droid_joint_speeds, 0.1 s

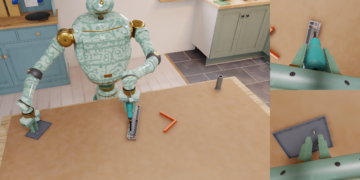R joints 13 48 -1 84 84 -113 -17, 402 -513 40, 0 0 -100, 76 -65 0, 16. L joints 81 8 -71 63 109 -120 71, 572 53 209, 1 0 -100, -35 -94 0, 37. Torso joints 343. Base. Camera 1577 -175 1108, -78 20 -60, 26 97 -1

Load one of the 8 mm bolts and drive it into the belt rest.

[0.00, 0.00, 0.00, 0.00, 0.00, 0.00, -0.01, 0.86, -0.01, 0.00, 0.00, 0.00, -0.01, 0.01, 0.00, 0.75, 0.000, 0.000, 0.000, 0.00]
